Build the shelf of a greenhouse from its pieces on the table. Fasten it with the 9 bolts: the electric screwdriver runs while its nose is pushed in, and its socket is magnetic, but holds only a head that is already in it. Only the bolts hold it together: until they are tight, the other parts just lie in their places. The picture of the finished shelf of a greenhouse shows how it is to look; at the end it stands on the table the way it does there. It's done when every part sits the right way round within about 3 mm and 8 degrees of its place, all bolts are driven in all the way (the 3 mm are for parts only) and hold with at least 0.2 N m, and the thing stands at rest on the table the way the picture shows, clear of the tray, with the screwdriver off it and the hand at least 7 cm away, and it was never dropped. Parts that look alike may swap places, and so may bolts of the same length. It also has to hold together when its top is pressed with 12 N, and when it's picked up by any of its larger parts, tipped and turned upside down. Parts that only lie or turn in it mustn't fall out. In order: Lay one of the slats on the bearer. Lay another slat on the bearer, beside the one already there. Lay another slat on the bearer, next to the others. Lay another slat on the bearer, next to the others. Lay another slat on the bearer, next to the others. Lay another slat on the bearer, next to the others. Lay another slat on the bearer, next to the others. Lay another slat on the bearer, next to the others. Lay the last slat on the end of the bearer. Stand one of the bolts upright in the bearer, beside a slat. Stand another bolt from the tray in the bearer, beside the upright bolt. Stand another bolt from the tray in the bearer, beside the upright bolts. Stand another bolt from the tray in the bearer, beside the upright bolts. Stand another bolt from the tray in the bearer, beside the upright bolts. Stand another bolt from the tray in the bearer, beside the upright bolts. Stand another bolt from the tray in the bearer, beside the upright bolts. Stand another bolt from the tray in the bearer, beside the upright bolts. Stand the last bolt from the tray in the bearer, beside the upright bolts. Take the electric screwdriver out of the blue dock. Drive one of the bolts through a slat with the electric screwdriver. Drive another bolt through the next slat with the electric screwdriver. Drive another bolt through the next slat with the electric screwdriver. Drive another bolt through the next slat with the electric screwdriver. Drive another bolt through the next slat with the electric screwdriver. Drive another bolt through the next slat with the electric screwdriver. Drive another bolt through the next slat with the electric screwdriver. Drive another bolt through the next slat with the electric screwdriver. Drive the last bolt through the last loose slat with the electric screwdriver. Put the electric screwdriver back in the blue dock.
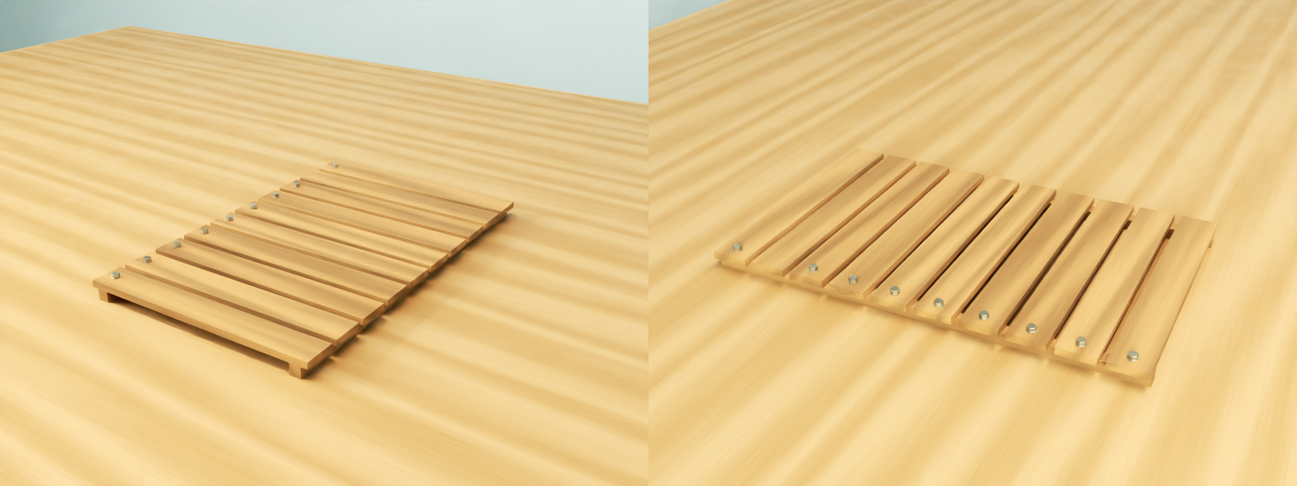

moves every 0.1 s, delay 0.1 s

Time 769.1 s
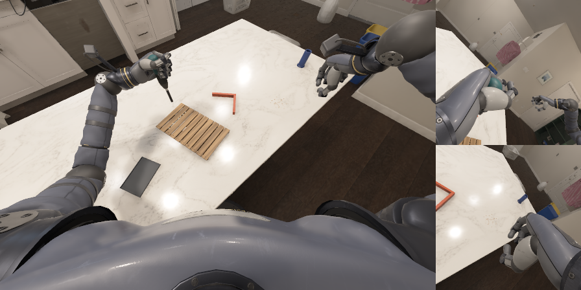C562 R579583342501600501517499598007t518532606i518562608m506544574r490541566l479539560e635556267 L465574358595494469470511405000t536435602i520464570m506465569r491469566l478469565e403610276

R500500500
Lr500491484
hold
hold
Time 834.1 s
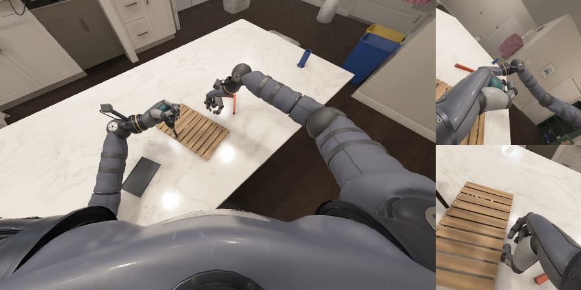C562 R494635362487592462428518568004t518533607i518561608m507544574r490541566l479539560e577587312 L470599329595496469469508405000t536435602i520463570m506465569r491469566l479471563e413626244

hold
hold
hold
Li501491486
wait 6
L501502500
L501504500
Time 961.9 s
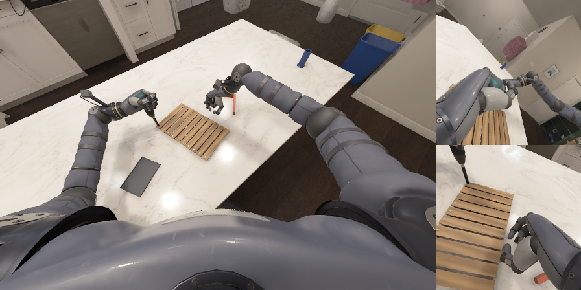C562 R494635362487592462428518568004t518533607i518561608m507544574r490541566l479539560e577587312 L445603347595498469469508405000t536435602i520463569m505464569r491469565l479471563e398615260

hold
Le517511502
L502505499
L506508498
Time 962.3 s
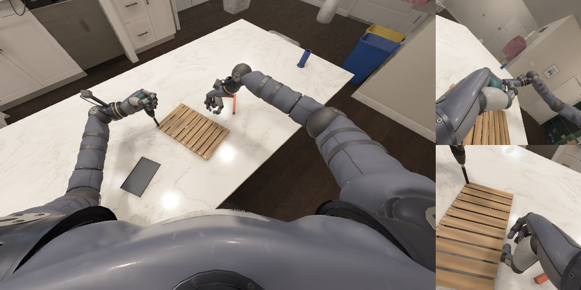C562 R494635362487592462428518568004t518533607i518561608m507544574r490541566l479539560e577587312 L445604347595499469469508405000t536435602i520463569m505464569r491469565l479471563e402617261

L506510498
L505511498i501492485
L504512499
L503513500t497493496
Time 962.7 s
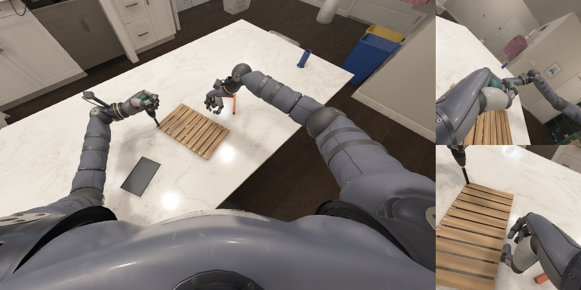C562 R494635363487592463428517568004t518533607i518561608m507544574r490541566l479539560e577587312 L446605346595502469469509405000t536435602i520463569m506464569r491469565l479471563e402617261

L502514501
L501515501
L500515501t498494495r498489490
L500516501
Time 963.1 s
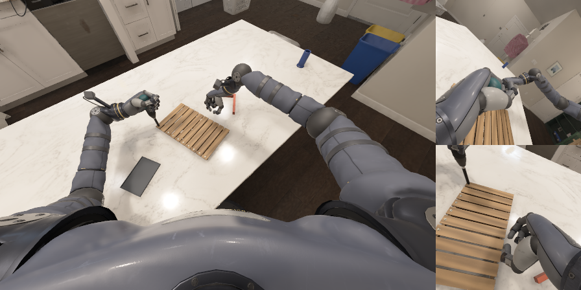C562 R494635363487592463428517568004t518533607i518561608m506544574r490541566l479539560e577587313 L446605347595503470470509405000t536435602i520463569m506464569r491469565l479471563e402617261

hold
hold
L499516501
hold
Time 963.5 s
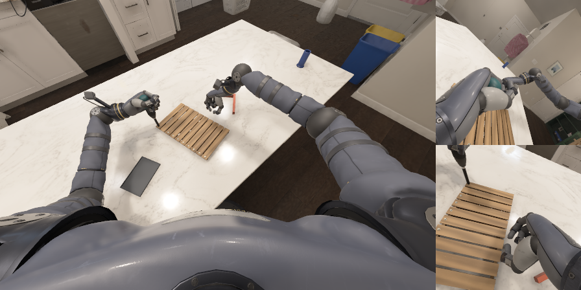C562 R494635363487592463428517568004t518533607i518561608m507544574r490541566l479539560e577587313 L446605347595504470470509405000t536434601i520463569m506464569r491469565l479471563e402617261

Lt498494497r499489489
L500516502
hold
Lt498494497
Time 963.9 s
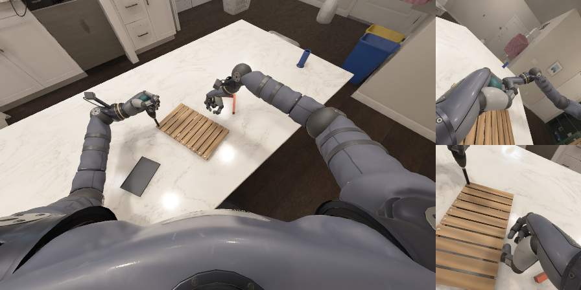C562 R494635363487592463428517568004t518533607i518561608m507544574r490541566l479539560e577587313 L446606347595504470470509405000t536435602i520463569m506464569r491469565l479471563e402617261

hold
hold
L499516501
Lr498489489
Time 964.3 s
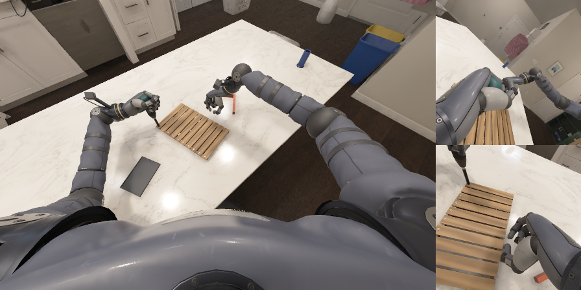C562 R494635363487592463428517568004t518533607i518561608m506544574r490541566l479539560e577587313 L446606347595504470470509405000t536435602i520463569m506464569r491469565l479471563e402617261

Lt498494496
Ll500488484
hold
Li500492485
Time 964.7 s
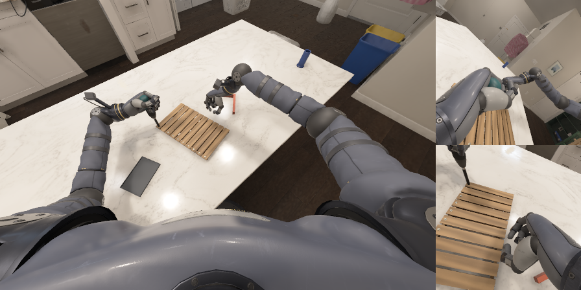C562 R494635363487592463428517568004t518533607i518561608m507544574r490541566l479539560e577587313 L446606347595504470469510405000t536435602i520463569m506464569r491469565l479470563e402617261

L499516502
Ll499489484
hold
Li501492485m499492485
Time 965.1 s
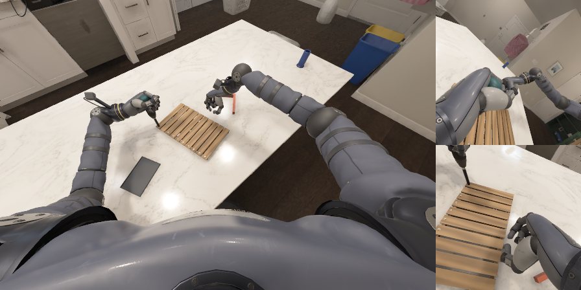C562 R494635363487592463428517568004t518533607i518561608m507544574r490541566l479539560e577587313 L446606347595504470470509405000t536435602i520463569m506464569r491469565l479470563e402617261

L500517501
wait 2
L499517502l499489484
hold
L498515502
L494512503
L492510504
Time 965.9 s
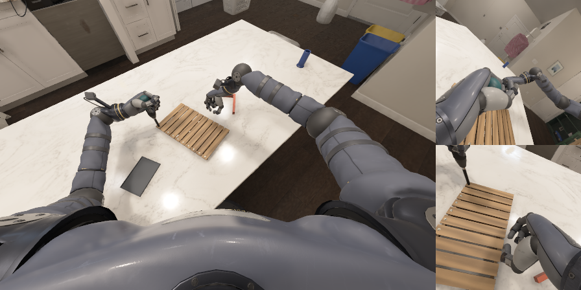C562 R494635363487592463428517568004t518533607i518561608m507544574r490541566l479539560e577587313 L446606347595504470470509405000t536435602i520463569m505464569r491469565l479470563e402617261

L494508504
L496508503
L497508502
L498507501l499489484
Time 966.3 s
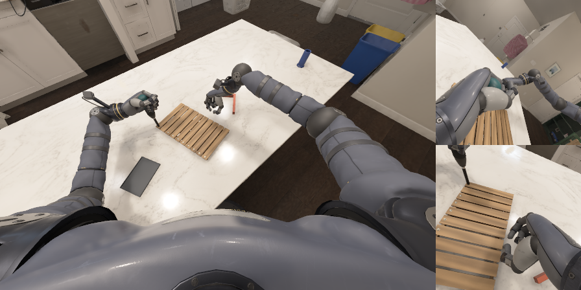C562 R494635363487592463428517568004t518533607i518561608m507544574r490541566l479539560e577587312 L445605347595501469469509405000t536435602i520463569m505464569r491469565l479470563e402617261

hold
Lm500491486r499489488
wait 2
Li502492485
hold
Le531514506
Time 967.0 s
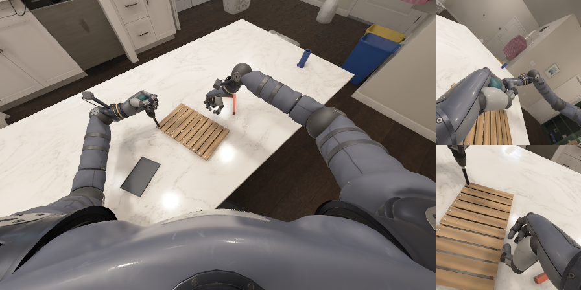C562 R494635363487592463428517568004t518533607i518561608m506544574r490541566l479539560e577587312 L445605347595500469469509405000t536435602i520463569m505464569r491469565l479470563e402617261

L502507501498500499500
L508508501498500504500
L515509499499500508500i501492485
L520510499500500512500
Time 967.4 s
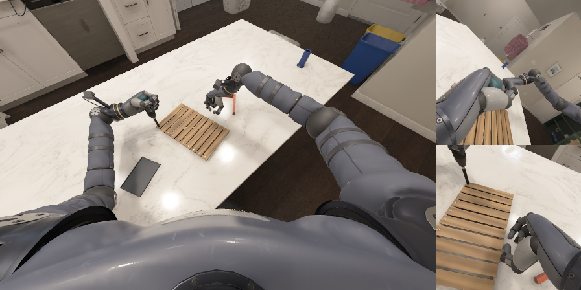C562 R494635362487592462428518568004t518533607i518561608m507544574r490541566l479539560e577587312 L446606347595503469469507405000t536435602i520463569m505464569r491469565l479470563e409620262

L524512498500500515500
L526515499500500516500
L524516499500500516500r499489489
L520515499500500514500
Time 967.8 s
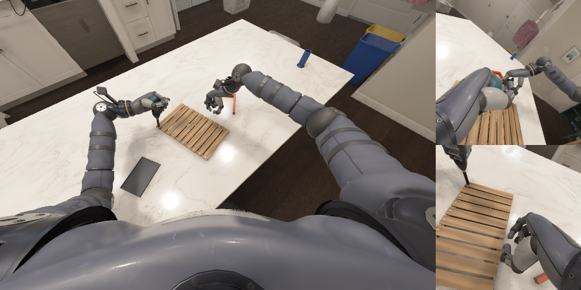C562 R494635362487592462428518568004t518533607i518561608m506544574r490541566l479539560e577587312 L457611346591527469468501405000t536435602i520463569m505464569r491469565l479471563e407620261

L514513499500500510500
L506507500
L501501500
L499499501
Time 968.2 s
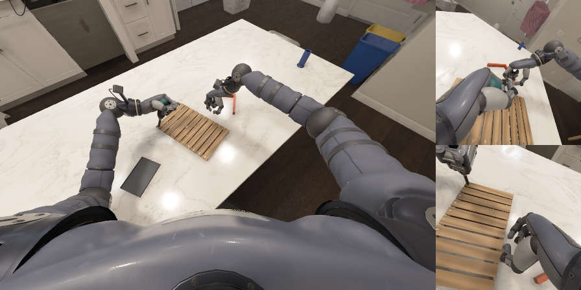C562 R494635362487592462428518568004t518533607i518561608m507544574r490541566l479539560e577587312 L461615346587539470468497405000t536435602i520463569m505464569r491469565l479471563e406619261

L499498501500500499500
L499497500
L499496500
L499495500
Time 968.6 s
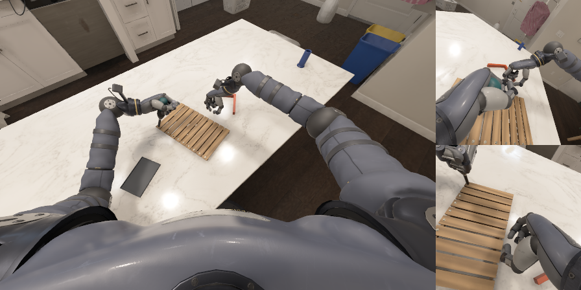C562 R494635362487592462428518568004t518533607i518561608m507544574r490541566l479539560e578587311 L461614346587538470468497405000t536435602i520463569m505464569r491469565l478471563e407619261

L498493500500500499500r498489489
L494491499500500496500
L490489500500500492500
L485486501499500488500
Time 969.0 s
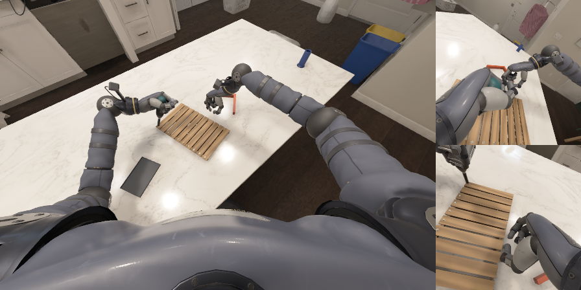C562 R494635362487592462428518568004t518533607i518561608m506544574r490541566l479539560e577587312 L459611346589534470468498405000t536435602i520463569m505464569r491469565l478471563e407619261

L482483501499500486500
L480482501499500484500r499489489
L481483502499500483500
L483486502499501485500
